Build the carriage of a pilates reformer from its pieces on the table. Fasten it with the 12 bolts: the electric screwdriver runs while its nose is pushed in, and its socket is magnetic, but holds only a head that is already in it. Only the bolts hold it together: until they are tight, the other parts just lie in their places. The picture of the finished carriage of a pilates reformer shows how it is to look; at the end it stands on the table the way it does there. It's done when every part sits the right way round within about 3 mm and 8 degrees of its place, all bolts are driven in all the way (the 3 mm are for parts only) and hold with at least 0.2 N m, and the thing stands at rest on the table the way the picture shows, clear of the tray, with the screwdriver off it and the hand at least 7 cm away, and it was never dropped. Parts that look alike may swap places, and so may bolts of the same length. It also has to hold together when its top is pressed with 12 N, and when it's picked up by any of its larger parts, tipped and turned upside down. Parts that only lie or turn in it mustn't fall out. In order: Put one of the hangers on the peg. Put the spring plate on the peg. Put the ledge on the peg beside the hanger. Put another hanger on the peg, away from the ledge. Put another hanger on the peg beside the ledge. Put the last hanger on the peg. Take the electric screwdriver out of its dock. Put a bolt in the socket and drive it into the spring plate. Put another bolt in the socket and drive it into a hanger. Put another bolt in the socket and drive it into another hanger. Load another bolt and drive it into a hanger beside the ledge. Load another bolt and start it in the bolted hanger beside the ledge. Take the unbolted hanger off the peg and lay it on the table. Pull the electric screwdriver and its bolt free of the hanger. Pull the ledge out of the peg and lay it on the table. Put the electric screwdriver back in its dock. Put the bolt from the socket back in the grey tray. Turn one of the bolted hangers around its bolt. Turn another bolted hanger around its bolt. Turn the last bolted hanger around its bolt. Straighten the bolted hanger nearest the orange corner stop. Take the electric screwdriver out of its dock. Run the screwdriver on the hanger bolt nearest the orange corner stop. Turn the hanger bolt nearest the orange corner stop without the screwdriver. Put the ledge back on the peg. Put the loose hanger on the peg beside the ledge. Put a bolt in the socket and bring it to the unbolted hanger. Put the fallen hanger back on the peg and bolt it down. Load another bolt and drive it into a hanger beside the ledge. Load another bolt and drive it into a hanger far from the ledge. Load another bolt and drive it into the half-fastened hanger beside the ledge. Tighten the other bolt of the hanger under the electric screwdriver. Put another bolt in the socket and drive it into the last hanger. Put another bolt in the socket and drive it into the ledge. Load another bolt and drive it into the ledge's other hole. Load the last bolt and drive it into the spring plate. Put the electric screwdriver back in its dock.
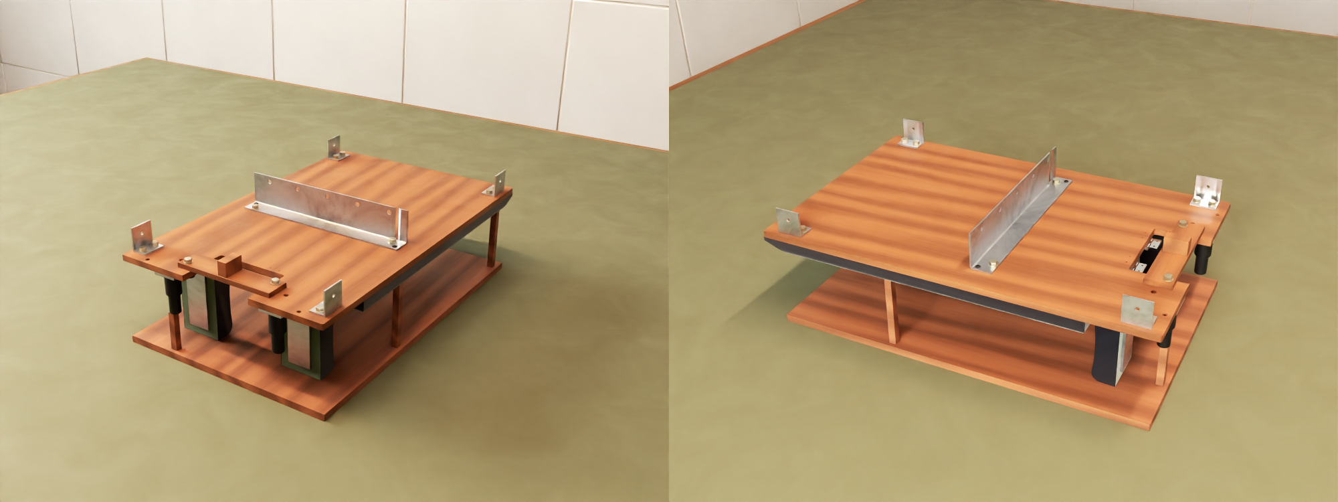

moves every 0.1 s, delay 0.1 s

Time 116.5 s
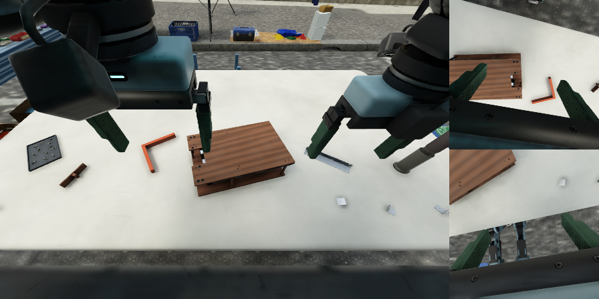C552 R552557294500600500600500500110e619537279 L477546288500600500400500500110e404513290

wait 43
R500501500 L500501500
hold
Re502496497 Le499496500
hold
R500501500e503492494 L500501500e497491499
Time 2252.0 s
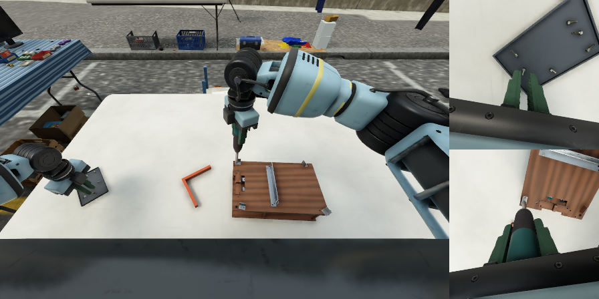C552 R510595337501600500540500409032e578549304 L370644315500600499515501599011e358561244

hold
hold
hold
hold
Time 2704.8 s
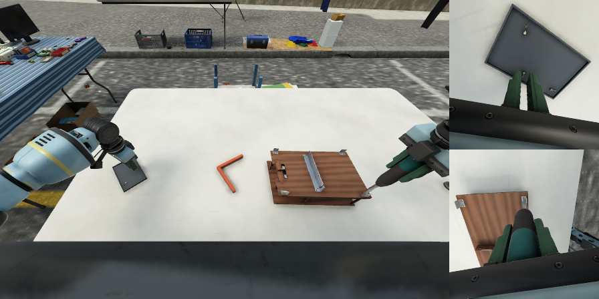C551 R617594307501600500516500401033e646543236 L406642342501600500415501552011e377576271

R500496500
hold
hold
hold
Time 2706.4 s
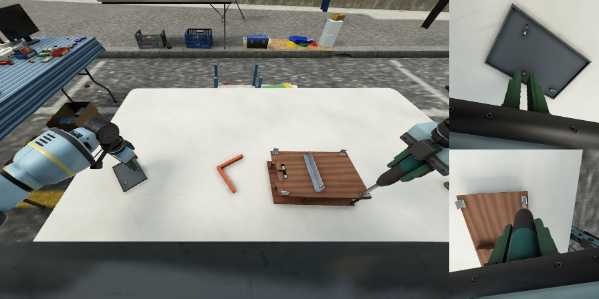C551 R617593307500600499514499401033e646543236 L406642342501600500415501552011e377577271

hold
R500499499500500499500
hold
R500499500
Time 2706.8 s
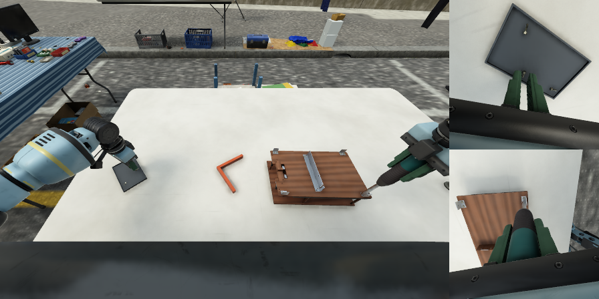C551 R616593307501600500514500401033e646543236 L406642342501600500415501552011e377576270

hold
hold
hold
hold
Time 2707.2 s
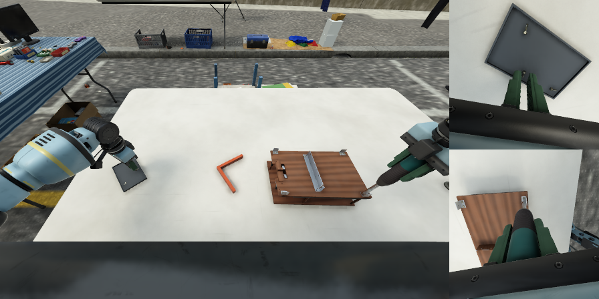C551 R616593307501600499514499401033e646543236 L406642342501600500415501552011e377576270

R499503500
R499507500
R500505499
R501498499499501500500
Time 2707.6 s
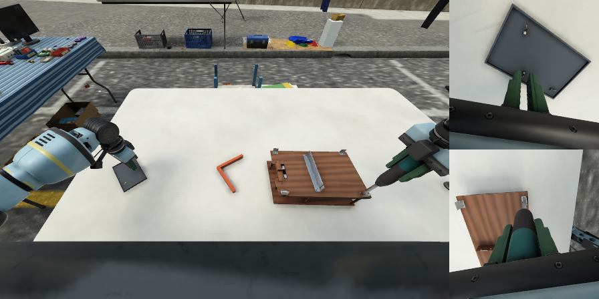C551 R616594307501600500514499401033e646543237 L406642342501600500415501552011e377576271

R501496499
hold
R500498499
hold
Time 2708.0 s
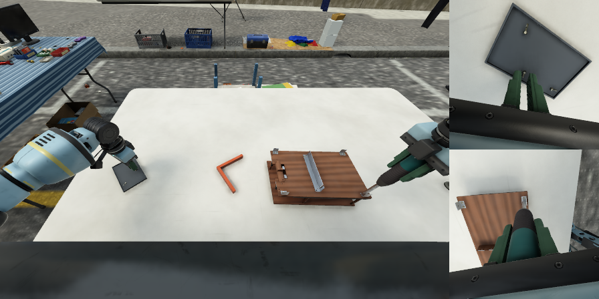C551 R616593307501600499513499401033e646543236 L406642342501600500415501552011e377576270

hold
hold
hold
hold
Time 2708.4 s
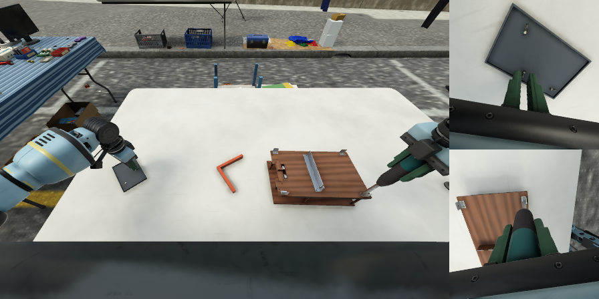C551 R616593307501600499513499401033e646543236 L406642342501600500415501552011e377576270

hold
R500499500
R500502500
R500507500
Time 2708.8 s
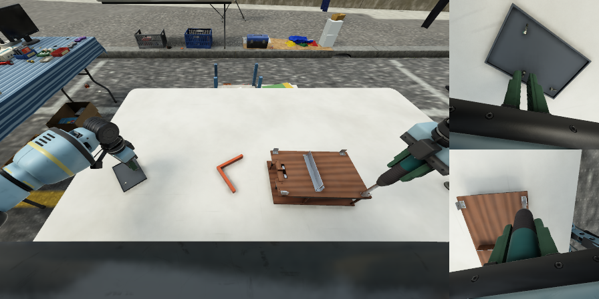C551 R616593307501600499513499401033e646543237 L406642342501600500415501552011e377576270

R500506500500501500500
R500499500
R500496500
R500497500
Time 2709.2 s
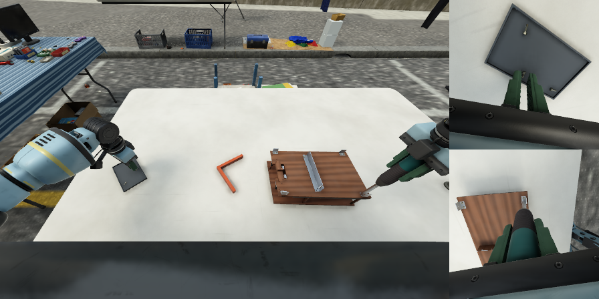C551 R616594307501600499512499401033e646543237 L406642342500600500415501552011e377577271

hold
hold
hold
hold
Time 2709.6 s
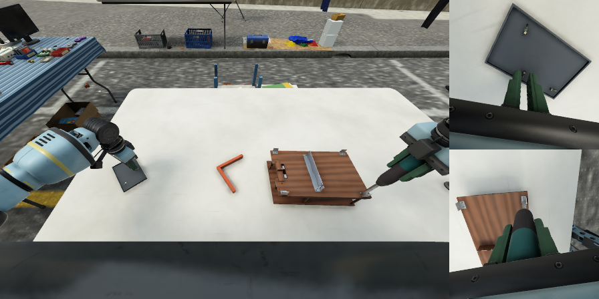C551 R616593307501600499512499401033e646543237 L406642342501600500415501552011e377576270

hold
hold
hold
hold
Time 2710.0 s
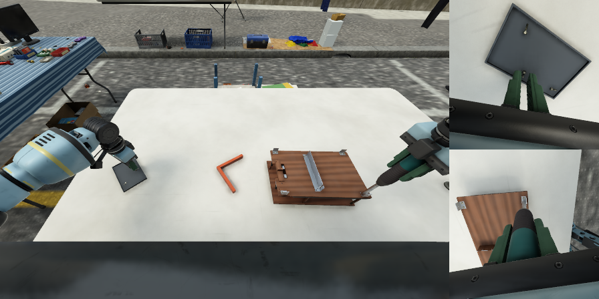C551 R616593307501600499512499401033e646543237 L406642342500600500415501552011e377576270

hold
hold
hold
hold
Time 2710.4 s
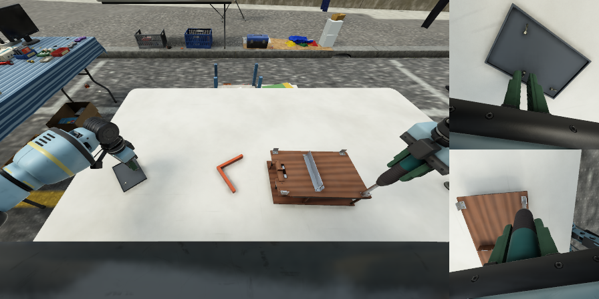C551 R616593307501600499512499401033e646543237 L406642342500600500415501552011e377576270

hold
hold
hold
hold
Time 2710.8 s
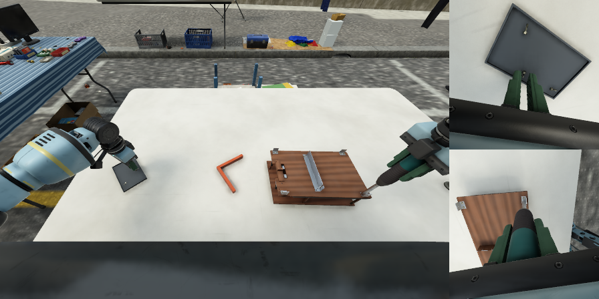C551 R616593307501600499512499401033e646543237 L406642342500600500415501552011e377576270

hold
R500501500
R500506500500501500500
R500507500
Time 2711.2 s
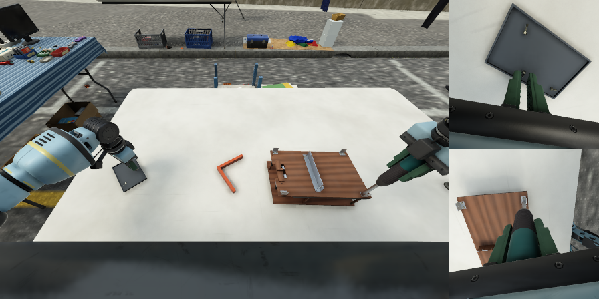C551 R616594307501600499512499401033e646543237 L406642342501600500415501552011e377576271

R500501500
hold
hold
hold
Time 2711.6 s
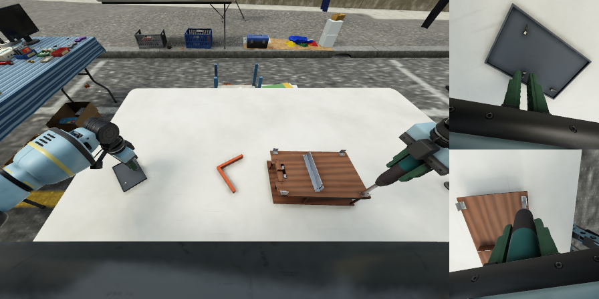C551 R616594307500600499511499401033e646543237 L406642342501600500415501552011e377576270

hold
hold
hold
hold
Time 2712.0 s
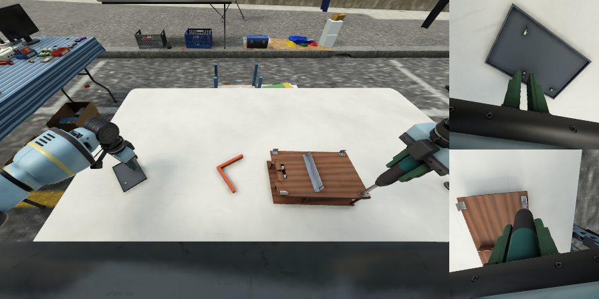C551 R616594307500600499511499401033e646543237 L406642342501600500415501552011e377576271

R500497500
R500494500
R500493500
hold
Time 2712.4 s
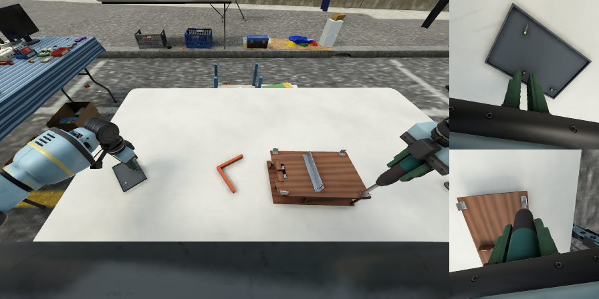C551 R616592307501600499511499401033e646543237 L406642342500600500415501552011e377576270

hold
hold
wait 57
R500498500
R501496500
